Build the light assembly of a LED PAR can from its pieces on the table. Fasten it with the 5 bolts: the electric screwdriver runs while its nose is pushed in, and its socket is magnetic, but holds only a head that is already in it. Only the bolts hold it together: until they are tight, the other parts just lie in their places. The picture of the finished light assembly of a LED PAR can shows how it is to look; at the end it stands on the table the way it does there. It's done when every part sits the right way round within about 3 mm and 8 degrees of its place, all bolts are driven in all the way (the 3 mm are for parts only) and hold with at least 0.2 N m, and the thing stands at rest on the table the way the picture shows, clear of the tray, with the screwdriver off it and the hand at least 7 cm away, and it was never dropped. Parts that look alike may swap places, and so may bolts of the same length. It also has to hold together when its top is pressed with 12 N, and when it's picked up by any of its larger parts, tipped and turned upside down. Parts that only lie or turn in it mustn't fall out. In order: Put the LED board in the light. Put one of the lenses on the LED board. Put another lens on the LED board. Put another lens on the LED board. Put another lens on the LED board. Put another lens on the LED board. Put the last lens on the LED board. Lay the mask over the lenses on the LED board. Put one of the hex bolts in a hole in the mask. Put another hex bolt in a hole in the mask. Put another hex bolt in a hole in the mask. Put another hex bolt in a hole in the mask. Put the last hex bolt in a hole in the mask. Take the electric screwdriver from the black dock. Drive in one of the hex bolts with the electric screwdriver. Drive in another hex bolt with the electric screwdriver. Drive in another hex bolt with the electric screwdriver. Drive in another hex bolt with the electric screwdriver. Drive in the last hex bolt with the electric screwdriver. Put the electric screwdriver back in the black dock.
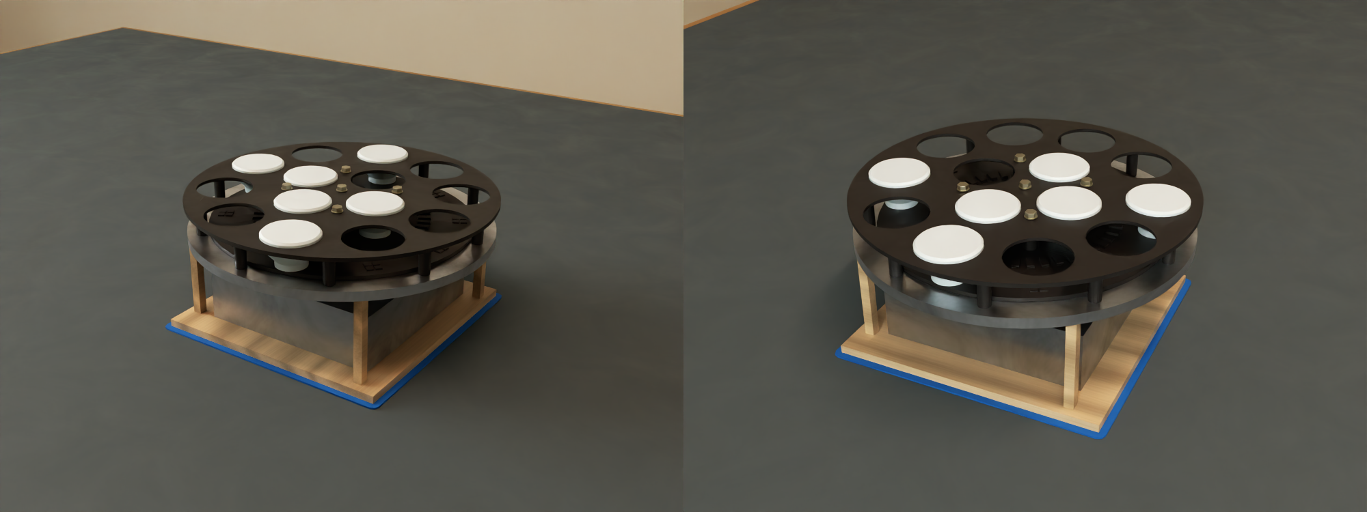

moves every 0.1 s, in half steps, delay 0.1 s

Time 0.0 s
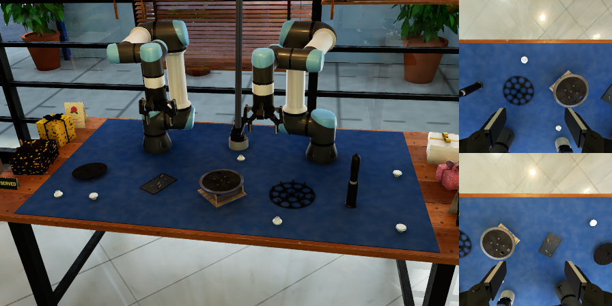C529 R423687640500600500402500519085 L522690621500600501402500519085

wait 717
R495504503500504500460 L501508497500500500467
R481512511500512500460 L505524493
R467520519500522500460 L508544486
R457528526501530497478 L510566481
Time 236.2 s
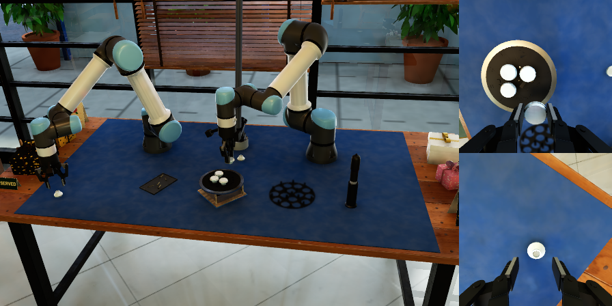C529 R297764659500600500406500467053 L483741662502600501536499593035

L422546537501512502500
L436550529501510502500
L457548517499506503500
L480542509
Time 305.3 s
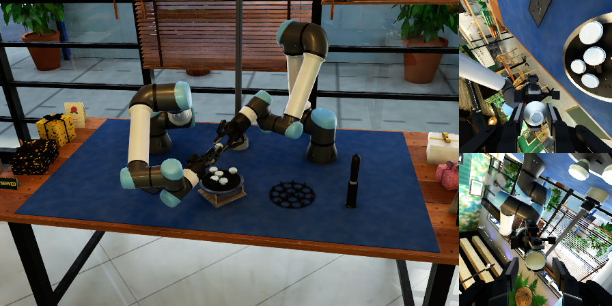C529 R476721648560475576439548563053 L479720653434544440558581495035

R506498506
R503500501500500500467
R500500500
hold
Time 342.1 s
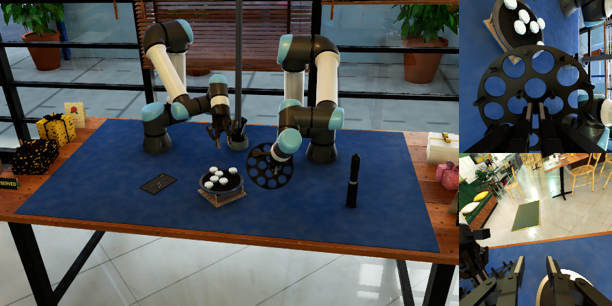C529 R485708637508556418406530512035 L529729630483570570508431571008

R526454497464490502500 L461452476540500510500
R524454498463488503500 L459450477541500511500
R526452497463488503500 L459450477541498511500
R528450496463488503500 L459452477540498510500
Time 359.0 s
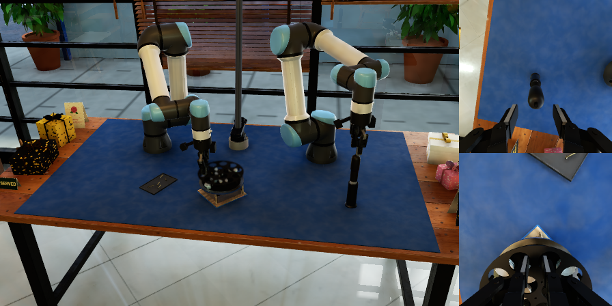C529 R462751655500600500515500599021 L610712623499600501493499600055

R500516500
R502508499
hold
R500500500
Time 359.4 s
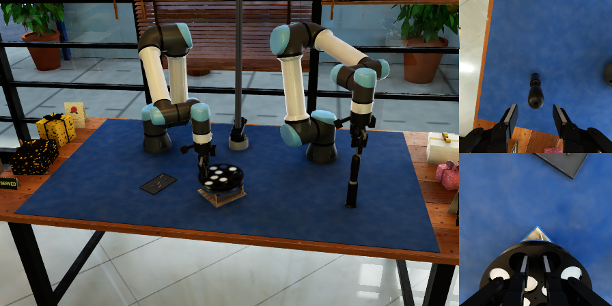C529 R462753655500600500515500599021 L610712623499600501493499600055

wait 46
R500502500
R500504500
R500504500
R502504499
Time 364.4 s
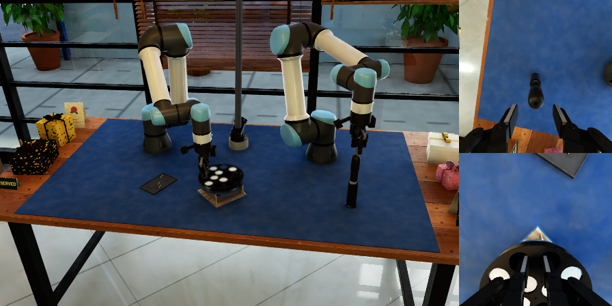C529 R462754655500600500515500599021 L610712623499600501493499600055

R502506499
R500506500
R498504501
R498504501
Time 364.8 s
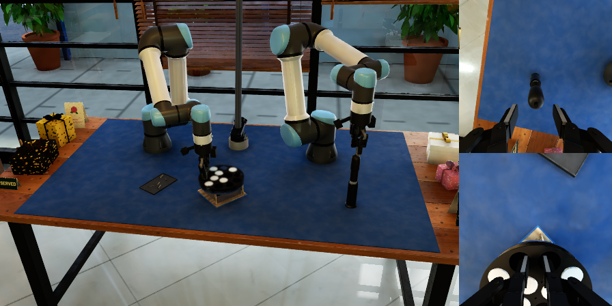C529 R462755655500600500515500599021 L610712623499600501493499600055

R500506500
R500508500
R500500500500500500500
hold
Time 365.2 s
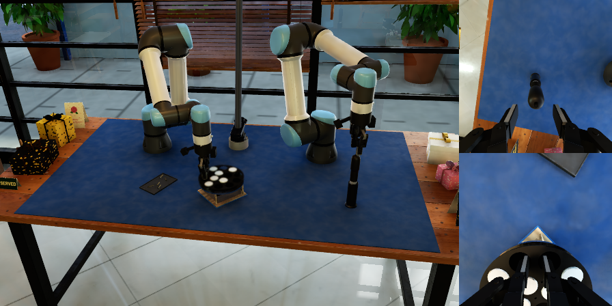C529 R462755655500600500515500599021 L610712623499600501493499600055

hold
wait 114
R500500500500500500515
hold
hold
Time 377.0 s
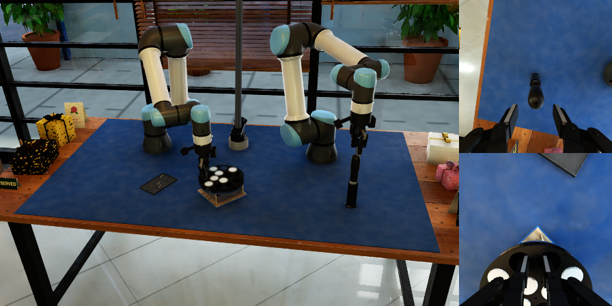C529 R462755655500600500515500599037 L610712623499600501493499600055

hold
R500494500
R498476501
R496464500500494500500
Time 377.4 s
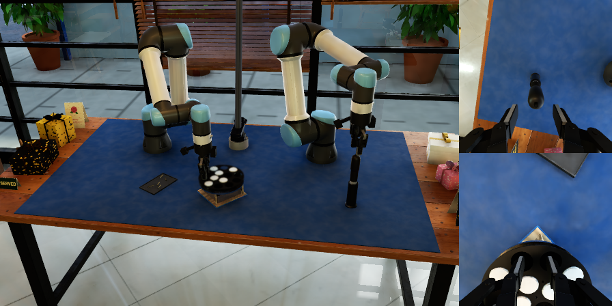C529 R462754655500600500515500599036 L610712623499600501493499600055

R491470500502482499500
R488484502504472500500
R484492504506466499500
R481494504506464499500
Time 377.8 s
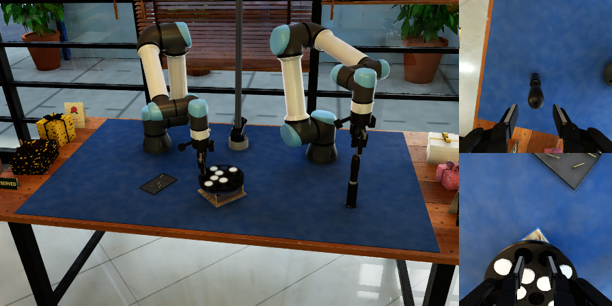C529 R459748655500600503496498600036 L610712623499600501493499600055

R481494504505464497500
R481496504505464497488
R477496504505464497500
R475498505505464497500
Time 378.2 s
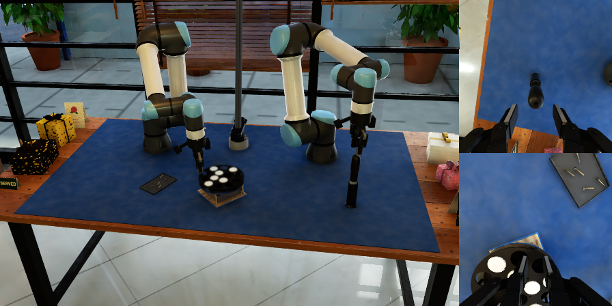C529 R454747656501600506468494595024 L610712623499600501493499600055

R475500505505464497500
R472502504504464495500
R473500506504464495500
R476498507504464495500
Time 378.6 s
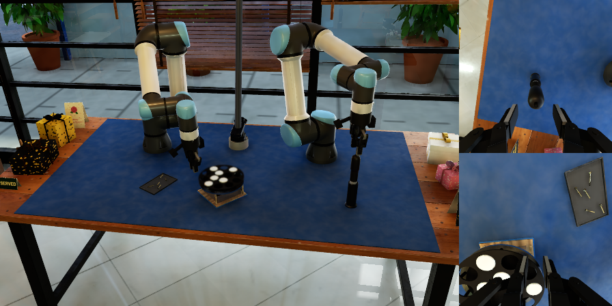C529 R449747657502599510446493584024 L610712623499600501493499600055

R479498503504464495500
R480498502503464494500
R480500502503464494500
R480500502503464494500
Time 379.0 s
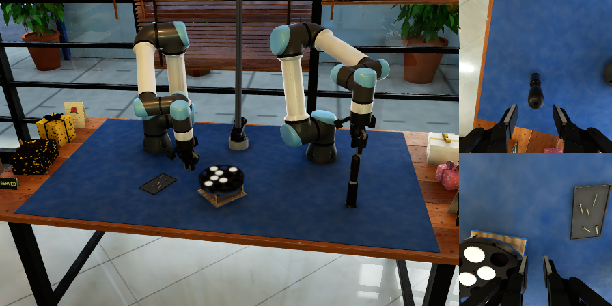C529 R444747658504599514422494563024 L610712623499600501493499600055

R480500505503464494500
R478500506502466492500
R477502504502466492500
R479502503502464492500
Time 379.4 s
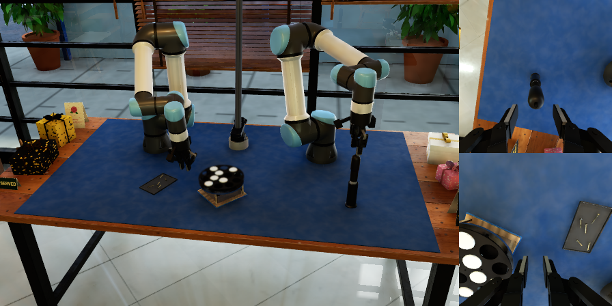C529 R439747659506598517408498540024 L610712623499600501493499600055

R479502503502464492500
R479502503502464492500
R479506503501466490500
R480506505501466490500
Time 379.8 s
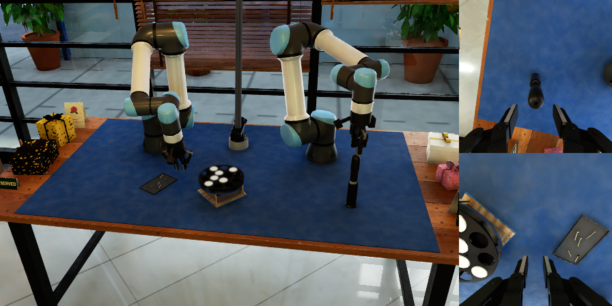C529 R435748659507598519401504516024 L610712623499600501493499600055

R480504505501466490500
R480504505500464488500
R478504506500466488500
R478504506500466488500
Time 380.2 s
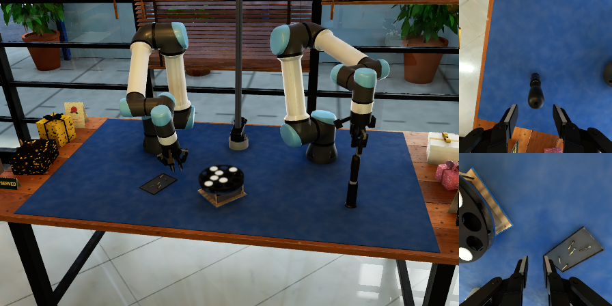C529 R430749661510597522402514487024 L610712623499600501493499600055

R480504505500466488500
R481506504500466488500
R481506504500464488500
R480506502499466487500
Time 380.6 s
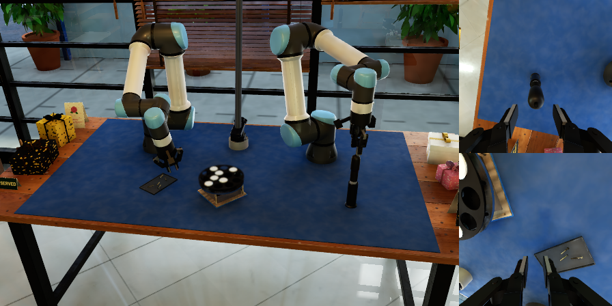C529 R426750662513596526411522461024 L610712623499600501493499600055

R479508503498466488500
R479508503498466488500
R480506502498466485500
R481506504498468485500
